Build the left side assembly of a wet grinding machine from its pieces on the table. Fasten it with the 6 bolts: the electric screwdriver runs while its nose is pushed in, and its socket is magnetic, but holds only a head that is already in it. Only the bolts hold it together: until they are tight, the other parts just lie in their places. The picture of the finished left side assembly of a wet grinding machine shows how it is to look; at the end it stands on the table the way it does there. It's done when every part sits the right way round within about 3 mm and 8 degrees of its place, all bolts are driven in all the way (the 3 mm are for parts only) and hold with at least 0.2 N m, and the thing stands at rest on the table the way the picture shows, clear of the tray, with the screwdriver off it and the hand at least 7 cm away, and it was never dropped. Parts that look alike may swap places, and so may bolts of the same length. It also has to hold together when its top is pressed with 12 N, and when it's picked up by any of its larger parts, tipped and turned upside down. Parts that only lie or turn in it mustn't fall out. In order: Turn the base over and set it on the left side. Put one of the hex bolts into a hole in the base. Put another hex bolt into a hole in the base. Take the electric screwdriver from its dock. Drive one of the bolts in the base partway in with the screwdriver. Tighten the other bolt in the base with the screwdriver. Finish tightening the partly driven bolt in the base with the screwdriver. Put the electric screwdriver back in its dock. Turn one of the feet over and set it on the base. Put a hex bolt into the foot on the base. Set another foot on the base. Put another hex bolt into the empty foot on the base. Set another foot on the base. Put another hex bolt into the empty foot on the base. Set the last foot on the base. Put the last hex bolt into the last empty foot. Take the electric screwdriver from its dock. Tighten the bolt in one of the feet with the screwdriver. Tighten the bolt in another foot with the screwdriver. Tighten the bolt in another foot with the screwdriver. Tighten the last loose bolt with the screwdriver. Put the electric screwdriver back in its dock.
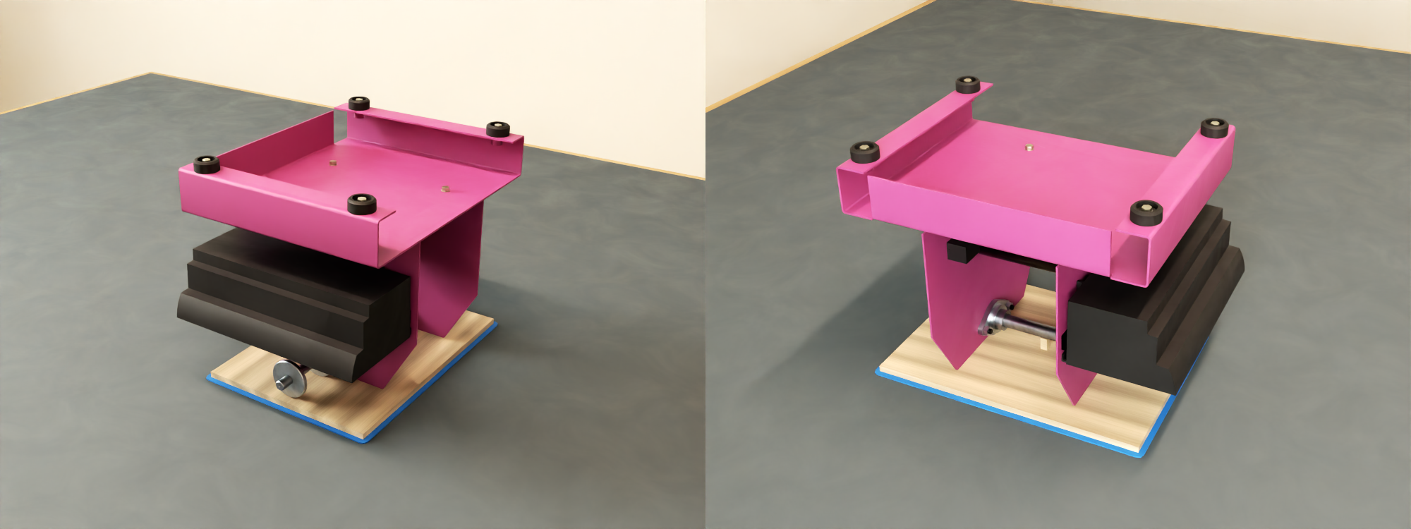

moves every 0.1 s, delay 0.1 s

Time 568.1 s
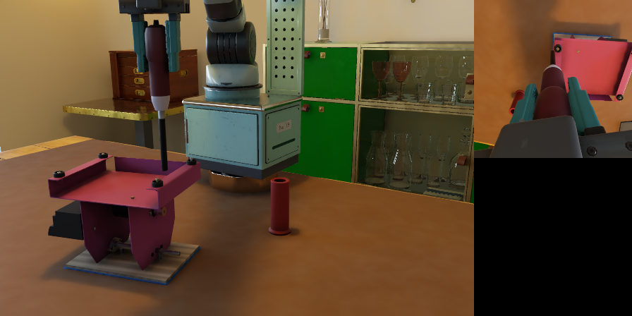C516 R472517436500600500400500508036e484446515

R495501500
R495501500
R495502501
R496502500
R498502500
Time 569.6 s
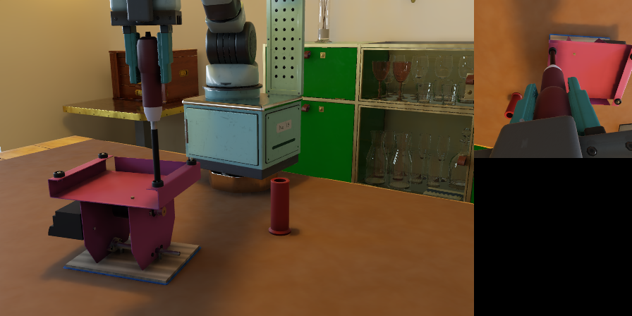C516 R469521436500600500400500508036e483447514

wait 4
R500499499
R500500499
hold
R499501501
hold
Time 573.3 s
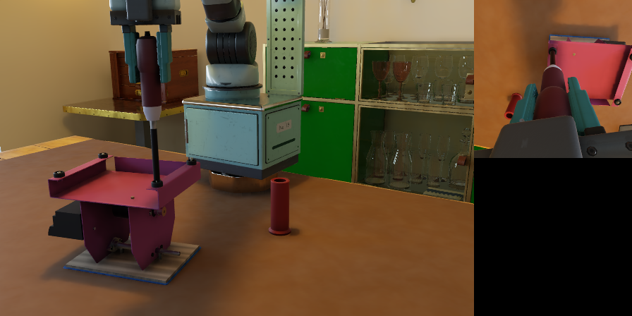C516 R468521436500600499400500508036e483447515

R500500499
R501500500
hold
R499500501
R499500500
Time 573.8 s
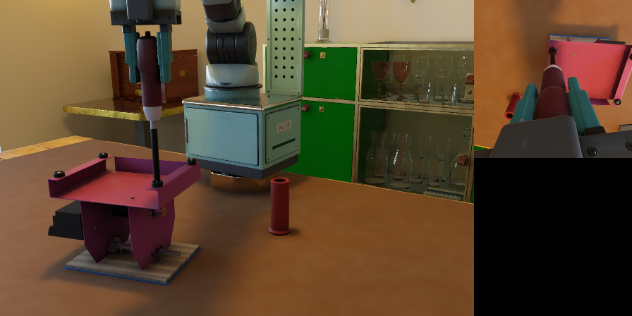C516 R468521436500600500400500508036e483447515

R500500499
hold
hold
R500499500
hold
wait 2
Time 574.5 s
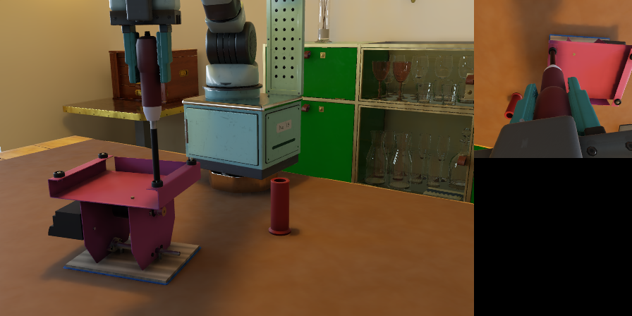C516 R468521436500600500400500508036e483447515

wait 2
R499500501
R498500502
R499500500
R501500497
R502500498
R502500502
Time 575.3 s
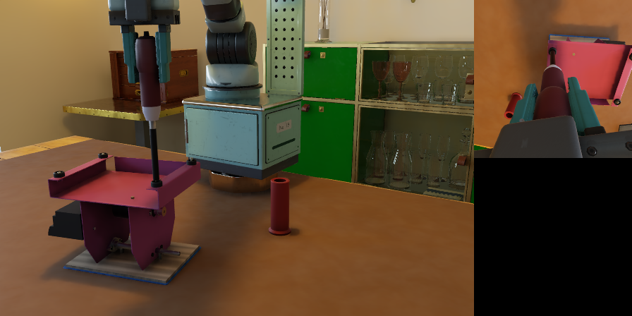C516 R468521436500600500400500508036e483447514

R500500503
R498500500
R498500498
R502500499
hold
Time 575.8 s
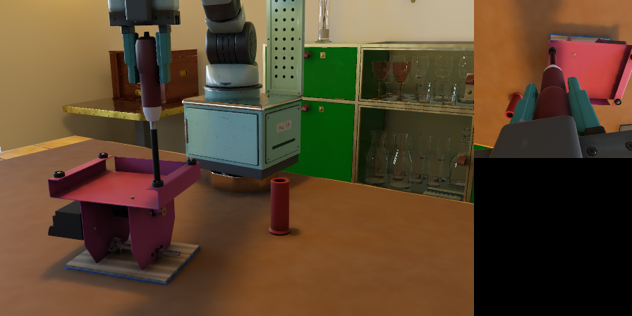C516 R468521436501600500400501508036e482447514

R500499500
hold
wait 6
R500501500
R500503500
R500505500
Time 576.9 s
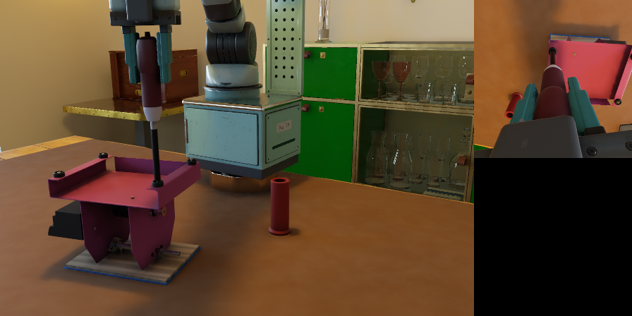C516 R468521436500600500400500508036e483447515

hold
hold
R499504500
hold
hold
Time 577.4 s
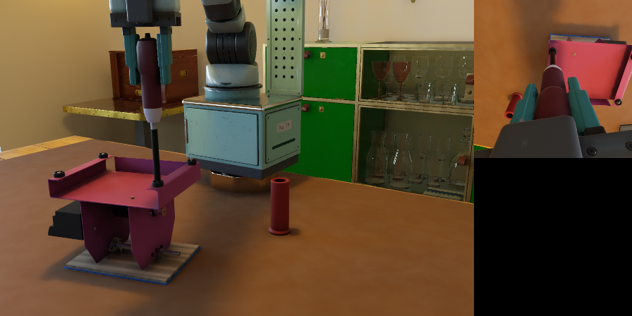C516 R468522436500600500400500508036e482447514

R500504500
hold
R500505500
hold
hold
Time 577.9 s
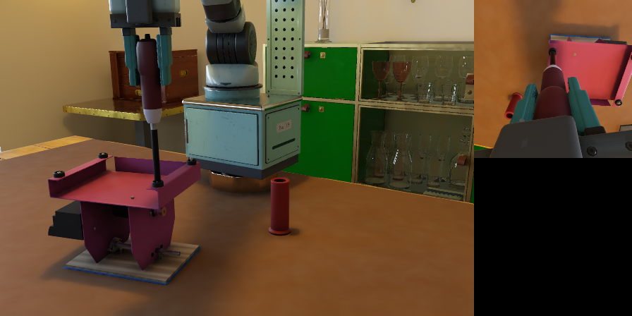C516 R468522436500600500400500508036e482447514

hold
hold
hold
hold
R500505500
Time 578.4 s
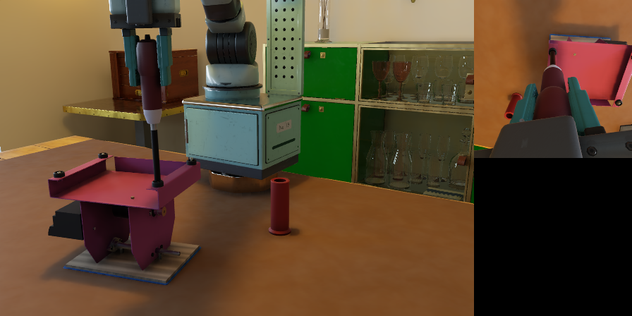C516 R468522436500600500400500508036e482447514

hold
hold
hold
hold
hold
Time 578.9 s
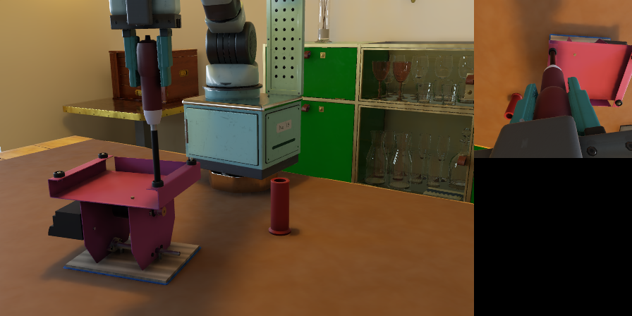C516 R468523436500600500400500508036e482447514

hold
R500505500
hold
hold
hold
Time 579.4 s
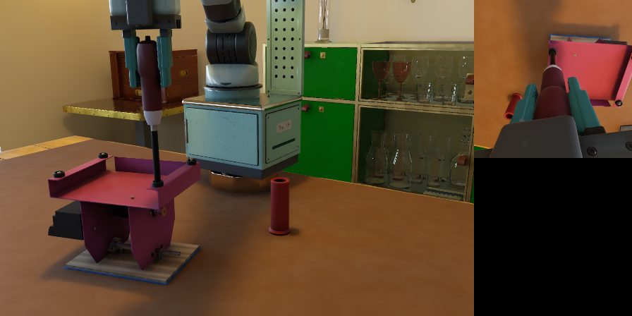C516 R468523436500600500400500508036e482447514

hold
hold
hold
R499505500
hold
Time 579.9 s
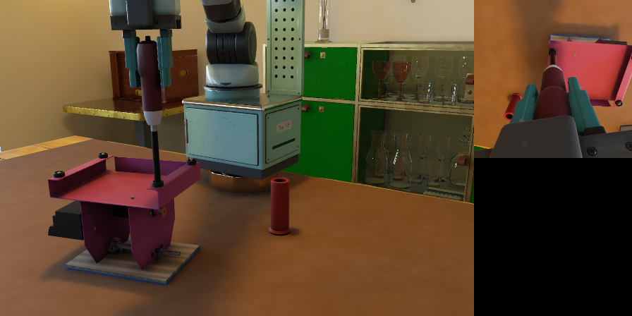C516 R468523436500600500400500508036e482448514

hold
R500504500
hold
hold
R500505500
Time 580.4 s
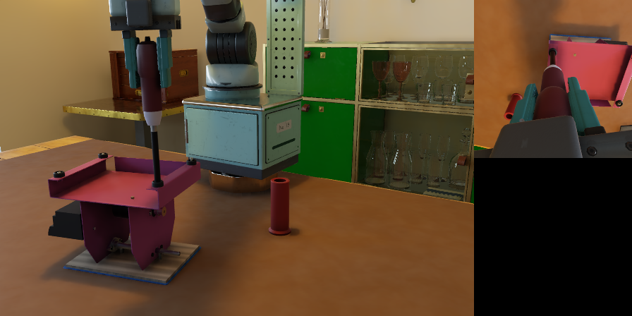C516 R468523436500600500400500508036e482448514

hold
hold
hold
hold
hold
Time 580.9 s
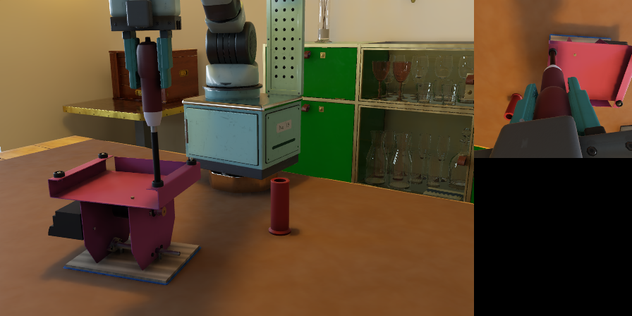C516 R468523436500600500400500508036e482448514

hold
R499505500
hold
hold
hold
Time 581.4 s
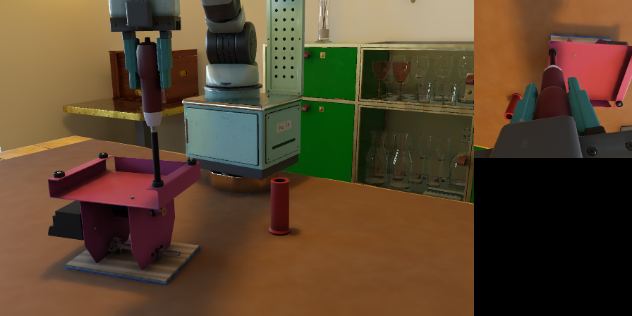C516 R468523436500600500400500508036e482448514

hold
hold
hold
hold
hold
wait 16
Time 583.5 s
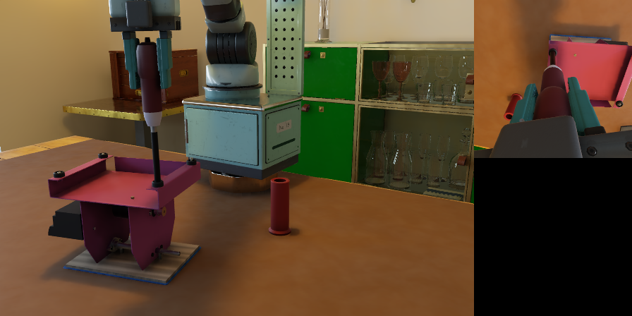C516 R468523436500600500400500508036e482448514

hold
hold
hold
hold
hold
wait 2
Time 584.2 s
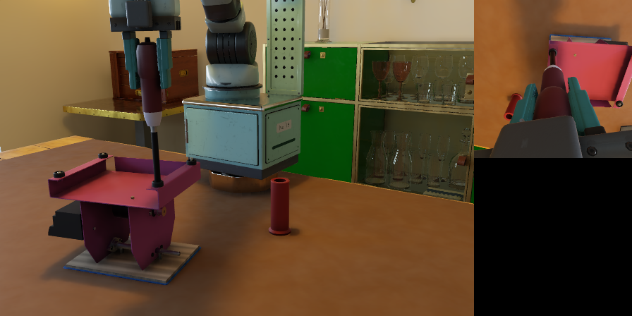C516 R468523436500600500400500508036e482448514

hold
hold
hold
R500504500
R500498500
R500490501
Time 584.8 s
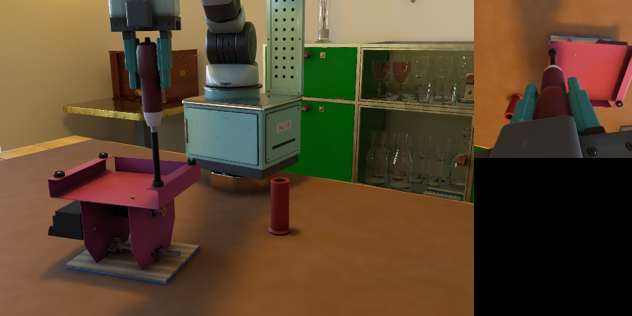C516 R468523436500600500400500508036e482448514

R502486506
R505482513
R512487524
R518490534
R520492539
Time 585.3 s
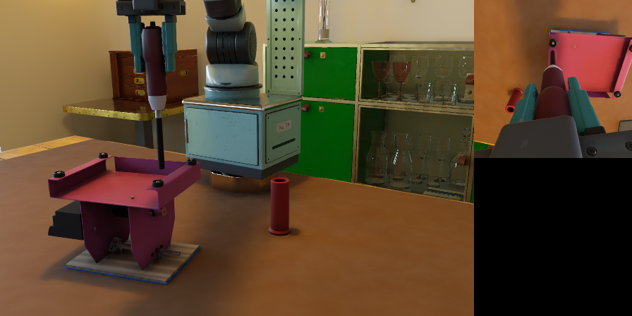C516 R471517442500600499400500508036e484441520

R520493540
R518495537
R517496534
R513500524
R508504514
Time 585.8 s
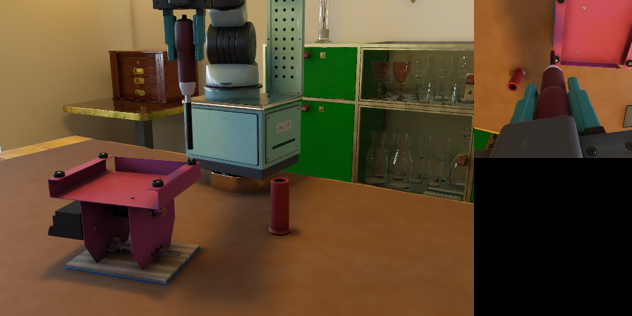C516 R481515462500600499400500508036e490429539

R504505506
R502502502
R501500500
hold
R500499500
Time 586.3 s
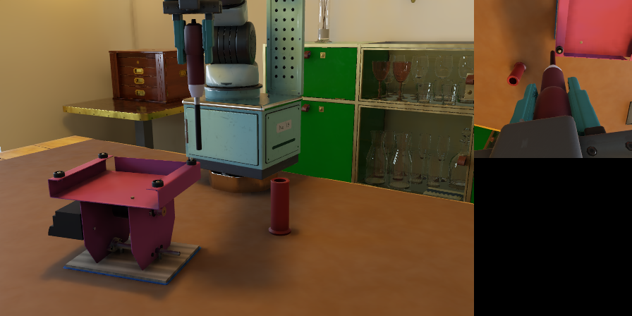C516 R483517466500600500400500508036e491428541

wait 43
R499500501
R498502501
R496502501
R495502501
R495502502
R495502502
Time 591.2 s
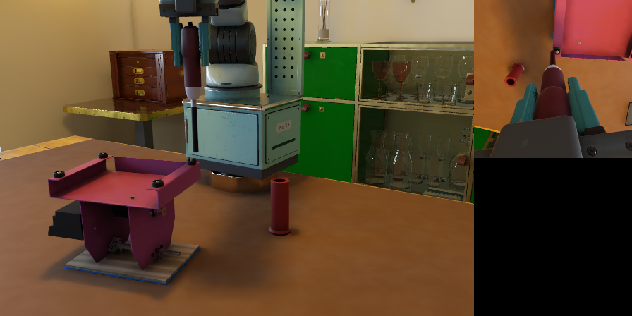C516 R482518467500600500400500508036e491428541

R495501501
R496502501
R497503501
R498504501
R499503501
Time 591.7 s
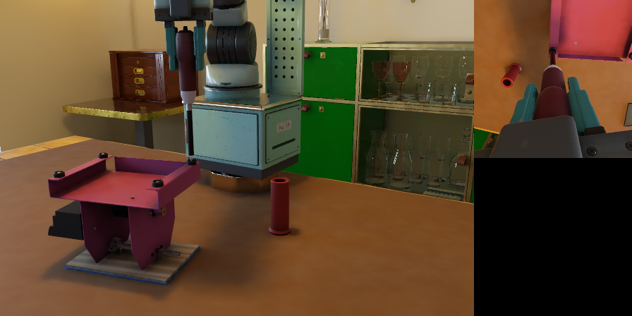C516 R479520467500600500400500508036e490428541

R500503501
R500502500
hold
R500499500
hold
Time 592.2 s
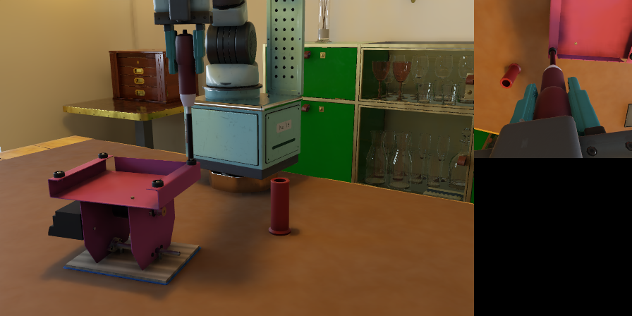C516 R479521467500600500400500508036e490428541

hold
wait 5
R500500500
R501501501
R502502504498500501500
R503502508495500502500
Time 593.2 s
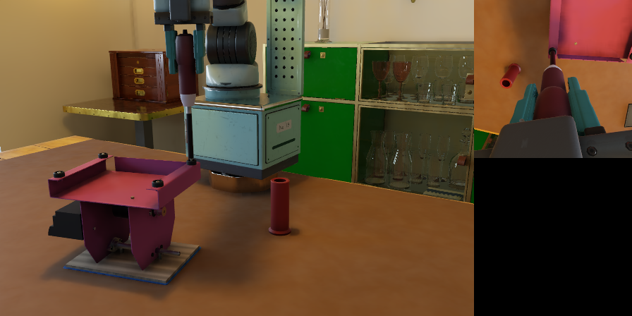C516 R479521467500600500400500508036e490428541

R504501508494500503500
R504500508494500503500
R503500508495500502500
R503500507495500502500
R502501503
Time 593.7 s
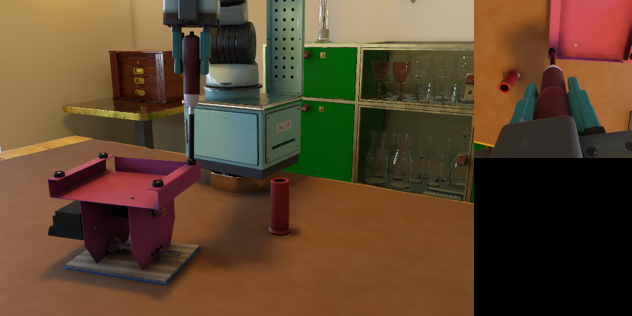C516 R481522472496599489400497509036e493425549

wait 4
R500501500
hold
hold
R499501497502500499500
R497500492505500498500
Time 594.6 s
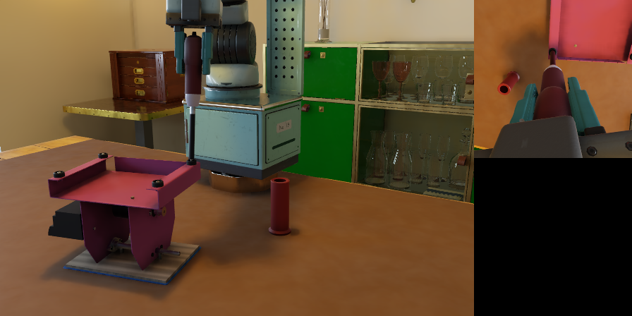C516 R482522473495599487400496509036e493424551

R495500489507500497500
R495500487508500496500
R496500490506500497500
R499500496503500499500
R500500499
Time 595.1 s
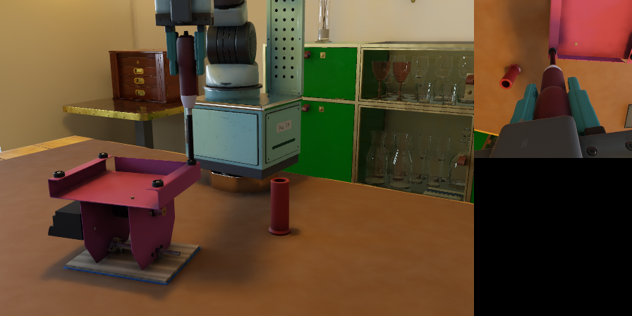C516 R480521467500600500400500508036e490428541

R500500499
hold
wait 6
R500501499
R500502500
R500503500
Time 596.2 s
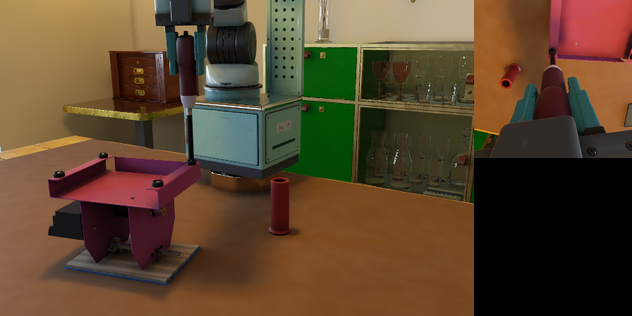C516 R480521467500600500400500508036e490428540

hold
R500503499
hold
R500503500
hold
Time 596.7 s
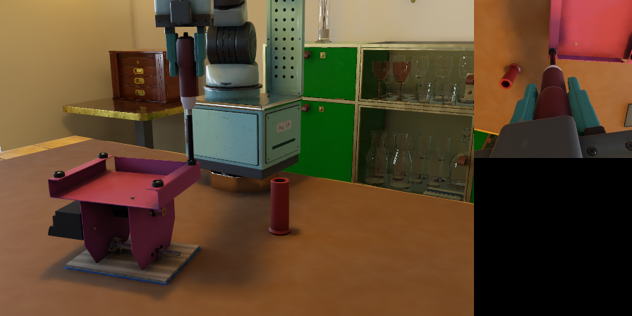C516 R480522467500600500400500508036e490429540

R500503500
hold
hold
R500503500
hold
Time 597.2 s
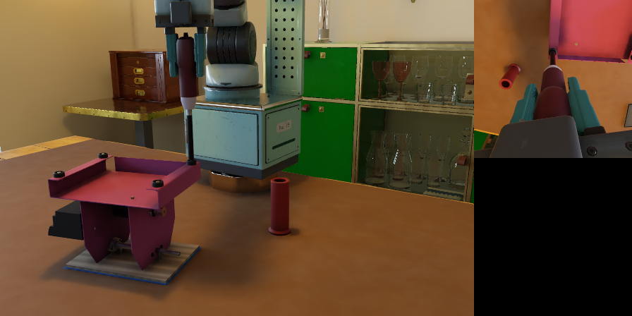C516 R480522467500600500400500508036e490429540

R500504500
hold
hold
hold
hold
